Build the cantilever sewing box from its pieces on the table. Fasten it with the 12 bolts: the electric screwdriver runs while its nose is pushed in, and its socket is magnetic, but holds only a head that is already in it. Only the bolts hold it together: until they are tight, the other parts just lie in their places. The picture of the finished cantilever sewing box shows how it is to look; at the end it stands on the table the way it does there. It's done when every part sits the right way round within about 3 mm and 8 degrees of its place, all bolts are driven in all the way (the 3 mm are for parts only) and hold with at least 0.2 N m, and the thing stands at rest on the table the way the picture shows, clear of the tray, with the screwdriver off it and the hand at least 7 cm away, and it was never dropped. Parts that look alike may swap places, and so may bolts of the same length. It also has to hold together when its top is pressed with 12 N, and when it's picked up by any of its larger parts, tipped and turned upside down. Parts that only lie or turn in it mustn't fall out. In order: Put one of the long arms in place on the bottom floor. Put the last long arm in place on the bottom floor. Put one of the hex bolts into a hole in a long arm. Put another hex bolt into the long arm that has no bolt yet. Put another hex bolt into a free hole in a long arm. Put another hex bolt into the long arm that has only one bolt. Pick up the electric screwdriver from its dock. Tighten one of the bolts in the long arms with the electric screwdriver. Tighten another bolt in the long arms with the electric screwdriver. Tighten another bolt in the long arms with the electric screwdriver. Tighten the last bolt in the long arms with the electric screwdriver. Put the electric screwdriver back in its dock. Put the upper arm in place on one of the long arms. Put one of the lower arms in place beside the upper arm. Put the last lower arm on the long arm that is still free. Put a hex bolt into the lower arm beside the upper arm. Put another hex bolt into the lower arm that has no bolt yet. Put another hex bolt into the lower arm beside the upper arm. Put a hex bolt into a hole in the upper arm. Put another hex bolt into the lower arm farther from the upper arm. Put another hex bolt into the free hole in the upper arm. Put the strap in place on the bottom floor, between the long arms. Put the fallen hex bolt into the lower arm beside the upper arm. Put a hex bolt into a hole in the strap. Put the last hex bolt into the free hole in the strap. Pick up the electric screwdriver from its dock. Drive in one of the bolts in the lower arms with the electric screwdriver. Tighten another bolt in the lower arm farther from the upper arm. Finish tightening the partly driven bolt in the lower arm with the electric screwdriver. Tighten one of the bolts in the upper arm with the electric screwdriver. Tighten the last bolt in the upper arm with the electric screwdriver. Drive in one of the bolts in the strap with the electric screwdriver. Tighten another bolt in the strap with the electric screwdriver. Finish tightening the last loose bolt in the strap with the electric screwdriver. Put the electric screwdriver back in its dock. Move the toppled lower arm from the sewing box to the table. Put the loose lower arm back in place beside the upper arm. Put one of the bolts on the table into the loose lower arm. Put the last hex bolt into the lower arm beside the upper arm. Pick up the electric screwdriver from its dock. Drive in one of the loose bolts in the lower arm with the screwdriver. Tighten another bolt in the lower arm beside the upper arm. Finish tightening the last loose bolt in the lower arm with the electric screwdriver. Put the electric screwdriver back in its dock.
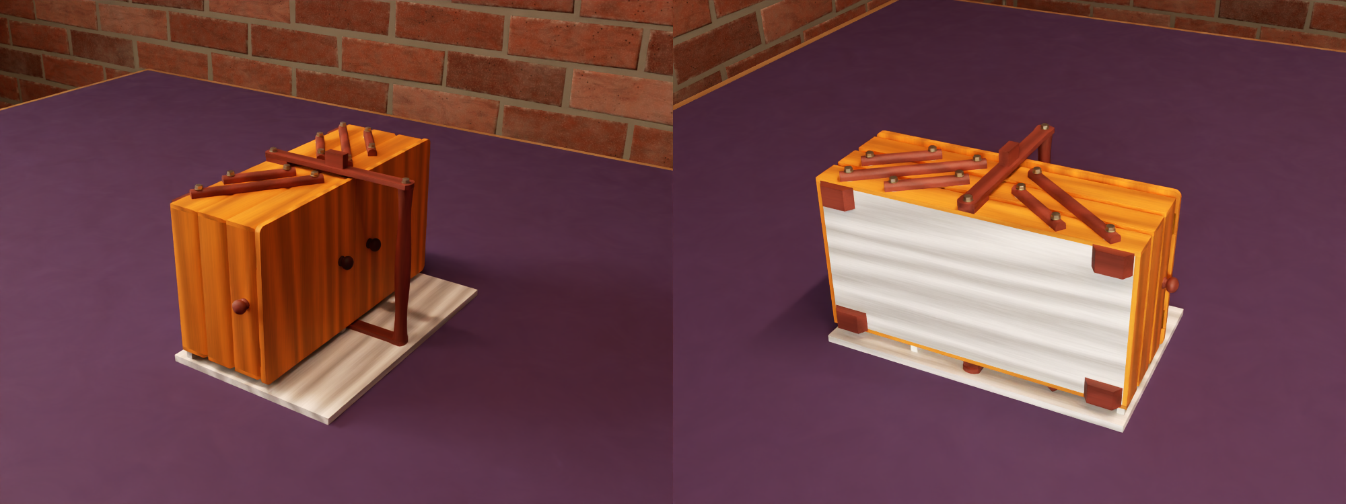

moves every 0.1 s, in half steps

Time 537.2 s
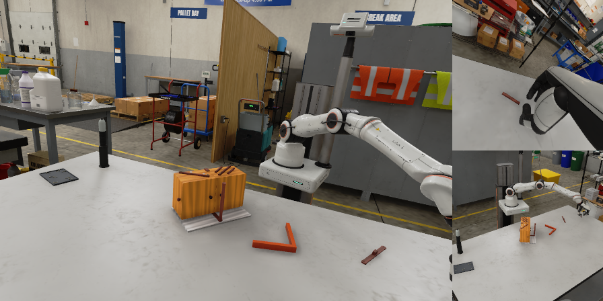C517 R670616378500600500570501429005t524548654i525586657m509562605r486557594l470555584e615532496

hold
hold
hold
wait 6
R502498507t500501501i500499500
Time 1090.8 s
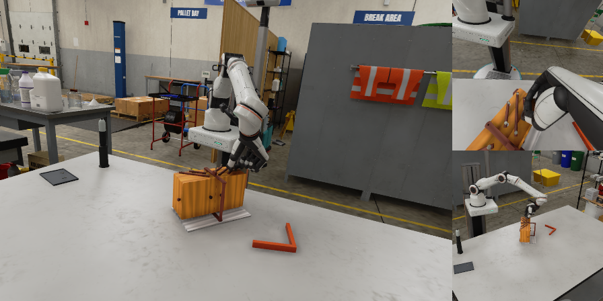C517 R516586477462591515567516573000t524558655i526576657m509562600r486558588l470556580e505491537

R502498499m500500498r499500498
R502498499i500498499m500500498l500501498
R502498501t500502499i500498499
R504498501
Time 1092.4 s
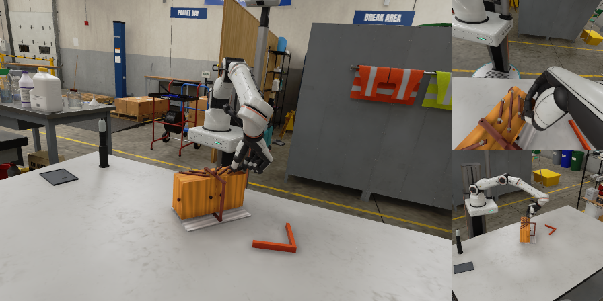C517 R519586474462591515567516573000t524558654i527576656m509562597r485558586l469557578e506496535

hold
R500498500
R502498499
R502498499
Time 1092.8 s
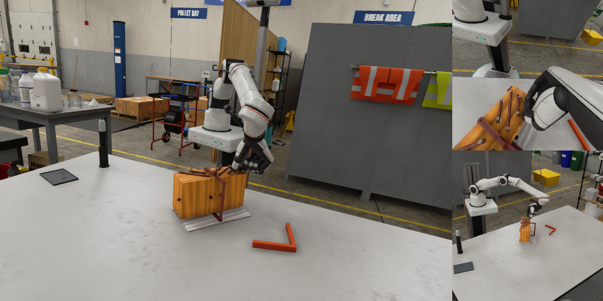C517 R520586473462591515567516573000t524558654i527576656m509562597r485558586l469557578e507497534

R502496501
hold
R499494504
R499492504
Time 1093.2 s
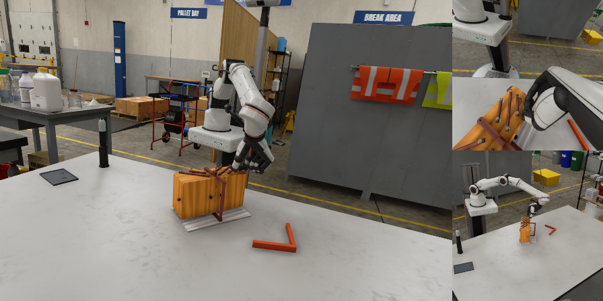C517 R520585473462591515567516573000t524558654i527576656m509562597r485558586l469557578e507497534

R499490502500500492500t500501499i500499499l501499501
R500486500499504481500t500499500i500502500m500500503r500500503l500500502
R502486494500506475500t500496500i499504500m500502505l500500504
R511490490501504473500t500495500i499504500m500502505l500500504
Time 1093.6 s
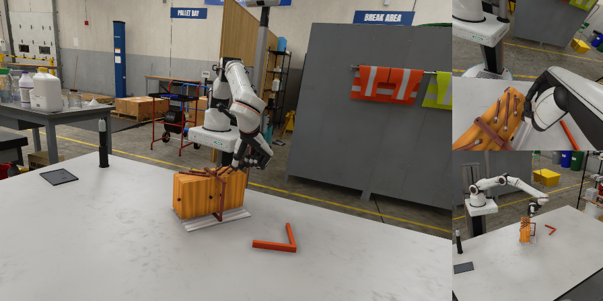C517 R521583472476596515570506571000t524556654i526579656m509563601r485558589l469557581e504496534

R517498490501502482500m500500503r500500503
R521500491500502492500i500501500m500500502r500500503l500499502
R516500494m500499502r500500503
Rm500500502
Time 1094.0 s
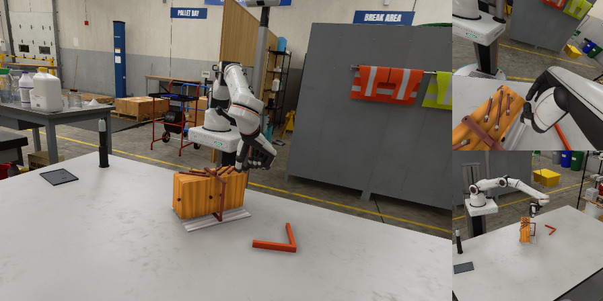C517 R525583470482597516571502570000t524553654i526580656m509562604r485558592l469556584e503500533

Rm500499502r500499502l501499501
hold
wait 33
R498498506500496500500t500496500i499504500
R492496514499486496500t500493500i499507500
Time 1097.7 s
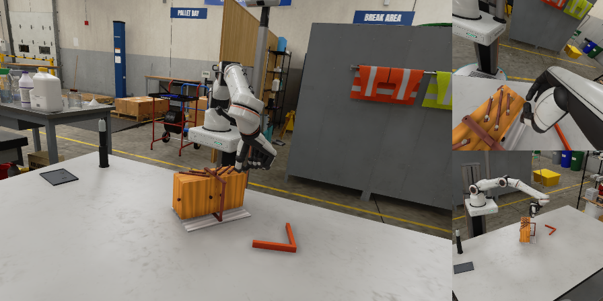C517 R525583470482597516570502571000t524552654i526581656m509562605r486557594l470555585e503500533

R486494523500478492500
R480494528501474490500
R481498526503472490500
R483500525503470490500
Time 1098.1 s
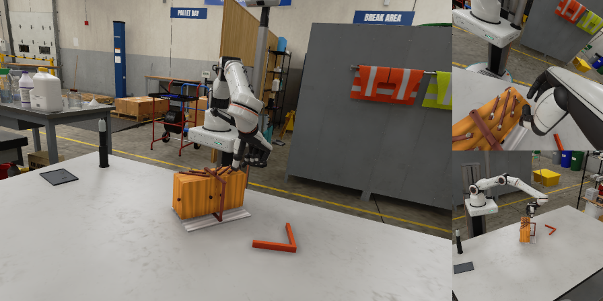C517 R522582474486598512555497583008t524545654i525587656m509562605r486557594l470555585e503495535

R486502521503470490500
R489504518502478492500
R492508514501486496500
R493510511
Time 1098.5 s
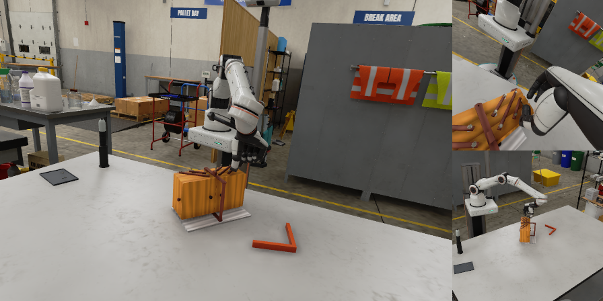C517 R519584478490599511540494592008t524545654i525587656m509562605r486557594l470555585e503493536

R496506507
R499504504500500500500
R499502504
R499502504
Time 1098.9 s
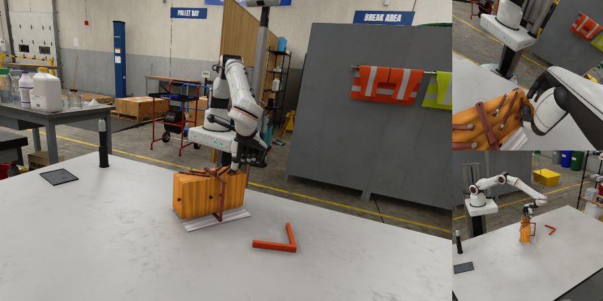C517 R519585478490599511539494592008t524545654i525587656m509562605r486557594l470555585e503493536

R499502502
R499504502
hold
hold
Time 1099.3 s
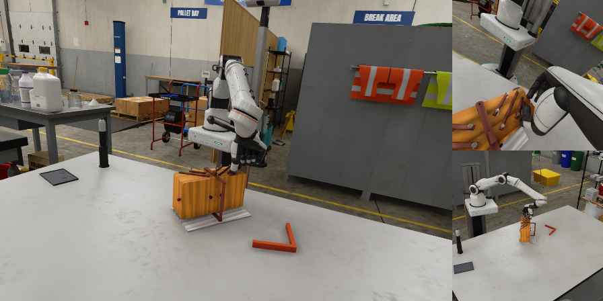C517 R519586478490599511539494592008t524545654i525587656m509562605r486557594l470555585e503494535

hold
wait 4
R501498504
R503498505
R503498505
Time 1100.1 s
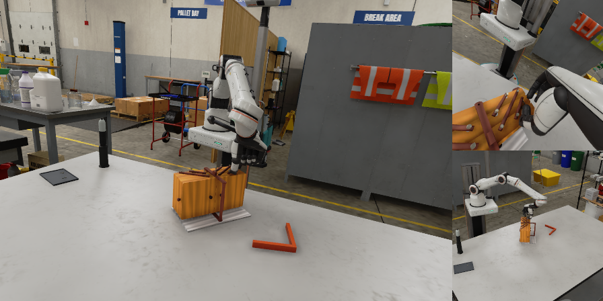C517 R519586478490599511539494592008t524545654i525587656m509562605r486557594l470555585e503493536

R502498507
hold
R503498505
R503498505
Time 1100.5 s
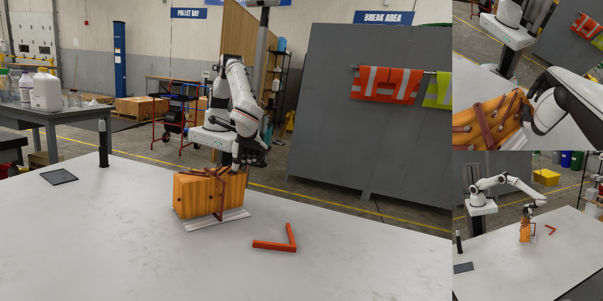C517 R520586479490599511539494592008t524545654i525587656m509562605r486557594l470555585e504493536

R502498507
R502498507
hold
R501498504
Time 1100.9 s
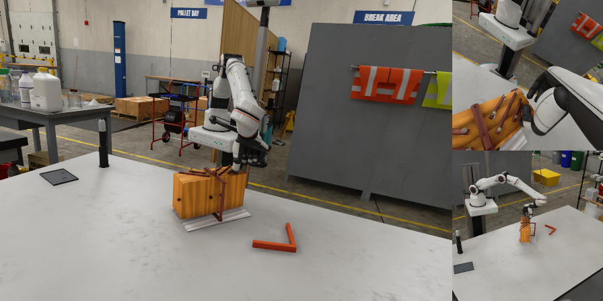C517 R520586480490599511539494592008t524545654i525587656m509562605r486557594l470555585e504492536

R500498506
R502498507
hold
R501498504
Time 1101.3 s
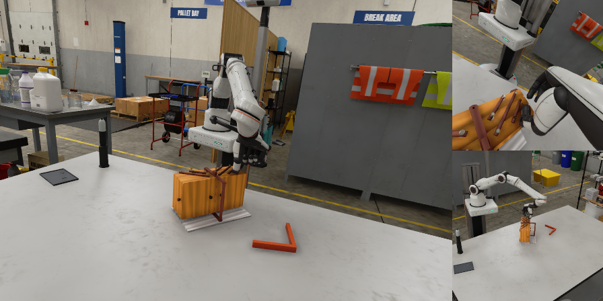C517 R521586480490599511539494592008t524545654i525587656m509562605r486557594l470555585e504492537

R501498504
R501498504
R501498504
hold
